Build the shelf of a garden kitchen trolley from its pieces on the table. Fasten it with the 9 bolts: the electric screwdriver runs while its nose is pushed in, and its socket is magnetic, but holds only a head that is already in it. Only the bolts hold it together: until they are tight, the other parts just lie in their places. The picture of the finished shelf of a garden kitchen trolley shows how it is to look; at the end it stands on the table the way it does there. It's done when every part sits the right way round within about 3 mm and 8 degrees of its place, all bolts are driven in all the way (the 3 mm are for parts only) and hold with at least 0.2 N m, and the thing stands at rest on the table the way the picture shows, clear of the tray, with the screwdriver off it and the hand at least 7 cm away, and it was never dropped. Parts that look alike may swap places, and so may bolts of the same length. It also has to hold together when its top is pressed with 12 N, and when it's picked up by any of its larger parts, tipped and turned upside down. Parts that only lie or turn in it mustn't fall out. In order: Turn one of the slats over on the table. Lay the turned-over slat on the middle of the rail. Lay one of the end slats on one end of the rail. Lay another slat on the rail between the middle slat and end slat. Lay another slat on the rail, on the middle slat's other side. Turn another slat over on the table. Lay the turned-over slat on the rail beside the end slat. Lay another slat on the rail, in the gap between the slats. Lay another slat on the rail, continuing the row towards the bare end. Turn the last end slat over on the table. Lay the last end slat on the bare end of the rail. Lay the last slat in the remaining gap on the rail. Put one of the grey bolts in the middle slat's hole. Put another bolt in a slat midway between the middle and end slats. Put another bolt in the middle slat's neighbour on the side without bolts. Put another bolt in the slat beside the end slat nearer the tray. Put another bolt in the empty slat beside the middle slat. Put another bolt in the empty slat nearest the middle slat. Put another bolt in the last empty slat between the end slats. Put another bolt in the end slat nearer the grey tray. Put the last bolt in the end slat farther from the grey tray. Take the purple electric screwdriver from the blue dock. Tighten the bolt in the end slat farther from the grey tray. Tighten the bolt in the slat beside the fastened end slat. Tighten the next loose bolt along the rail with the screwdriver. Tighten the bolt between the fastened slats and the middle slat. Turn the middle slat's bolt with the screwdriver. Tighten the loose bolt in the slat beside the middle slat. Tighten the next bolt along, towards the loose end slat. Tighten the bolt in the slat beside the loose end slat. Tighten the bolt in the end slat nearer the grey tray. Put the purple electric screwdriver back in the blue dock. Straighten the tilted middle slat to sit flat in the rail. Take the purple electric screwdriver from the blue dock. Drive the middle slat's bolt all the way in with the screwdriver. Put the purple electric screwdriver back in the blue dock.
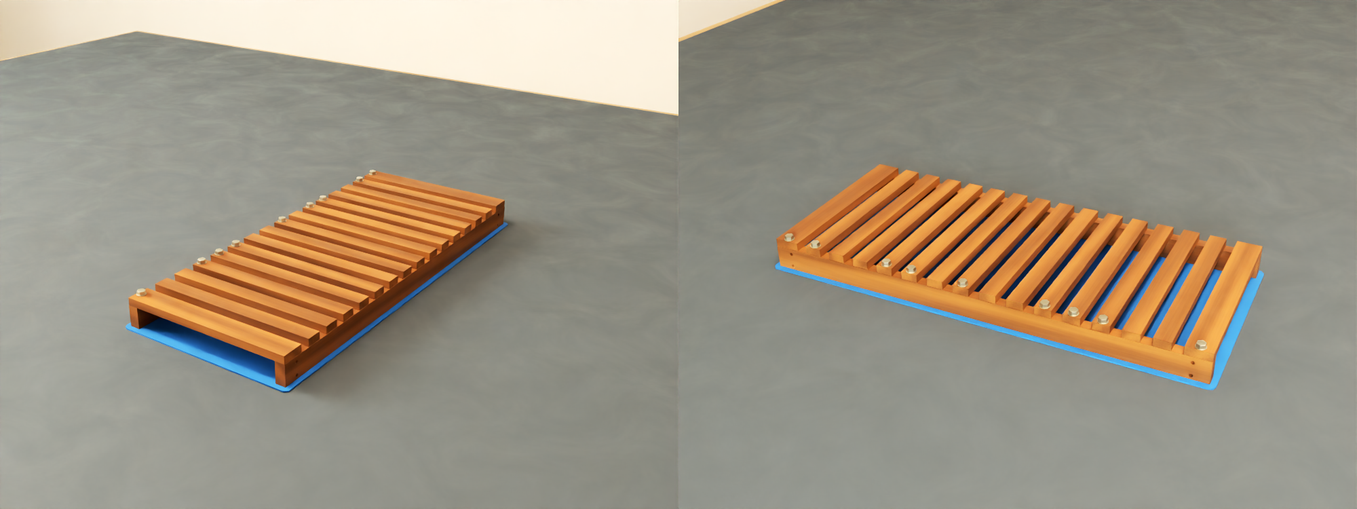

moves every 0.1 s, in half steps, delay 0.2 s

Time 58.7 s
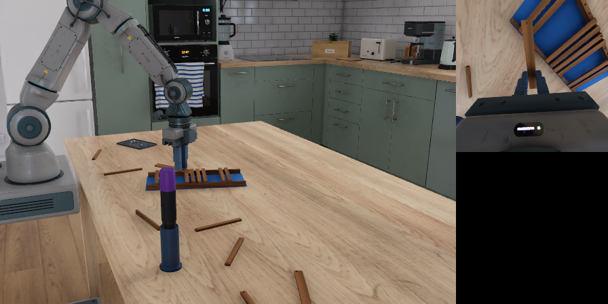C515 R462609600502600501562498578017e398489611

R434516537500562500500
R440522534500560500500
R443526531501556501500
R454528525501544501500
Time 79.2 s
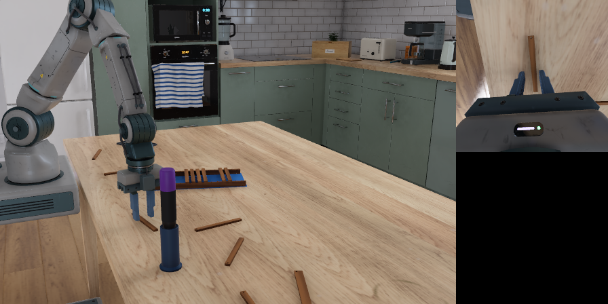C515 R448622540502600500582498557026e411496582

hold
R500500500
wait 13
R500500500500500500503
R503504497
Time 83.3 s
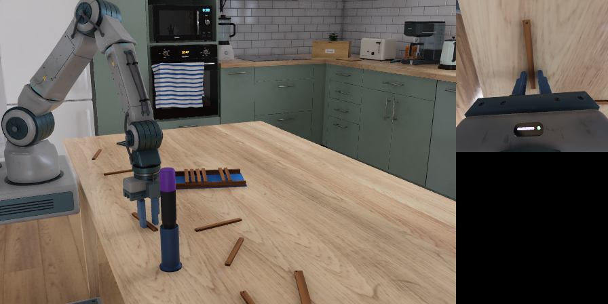C515 R451627537502600500582499557023e415499580

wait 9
R500498500
R500492500
R500484500
R500472503
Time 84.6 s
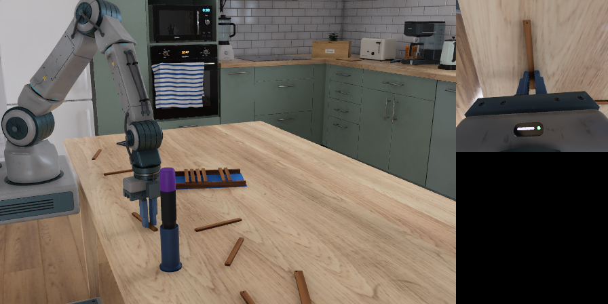C515 R451627537501600500582499557011e415499580

R502460513500502500500
R504454528500504500500
R507454548500508500500
R510458565500512500500
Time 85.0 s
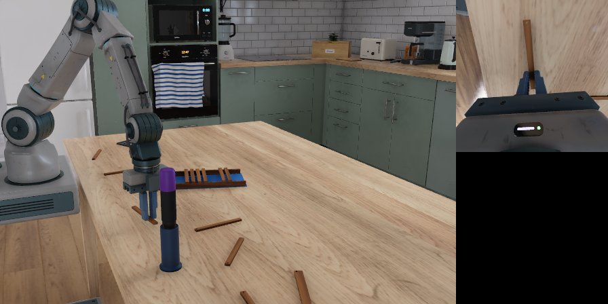C515 R451620539502600500583499556011e410495584

R512462580500514500500
R515466592500516500500e470482560
R514472596501518501500
R517480599501518501500
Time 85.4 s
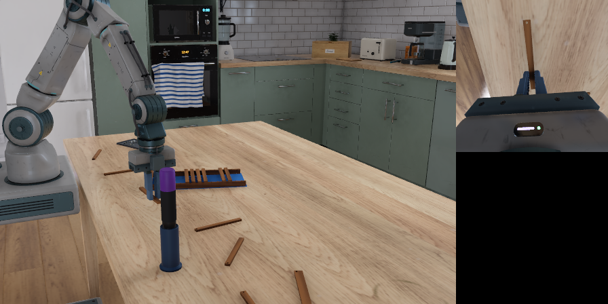C515 R453611553502600500587498549011e403490595

R515488597500518500500
R518494600500518500500
R517500601500518500500
R517508599500516500500
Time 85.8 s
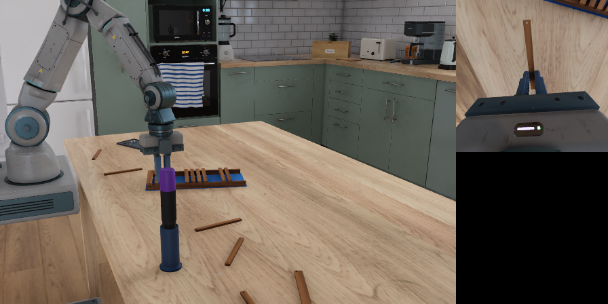C515 R457607574502600500593499537011e399488606

R514514599500516500500
R514520599501518501500
R514526596501518501500
R515530589501516499500
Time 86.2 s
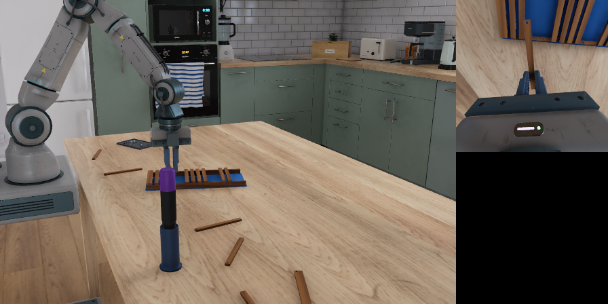C515 R460609595501600499597499525011e399491616

R512530575501512499500
R508530555501508499500
R505526532500506500500
R502518516
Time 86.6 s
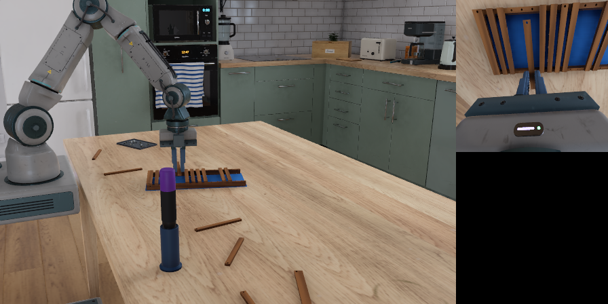C515 R463615613501600499599499514011e402495625

R500510506
R500504500
hold
hold
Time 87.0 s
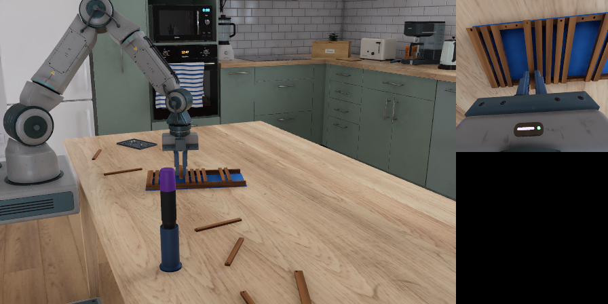C515 R464619616501600499599499512011e403497626

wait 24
R500502500
R500506500
R500510500
R499510499
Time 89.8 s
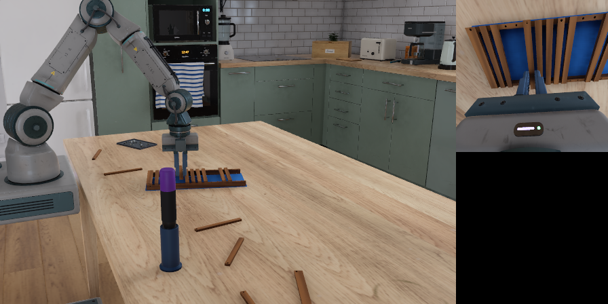C515 R464620616501600499599499512011e404497626

R499508499
hold
R500502500
hold
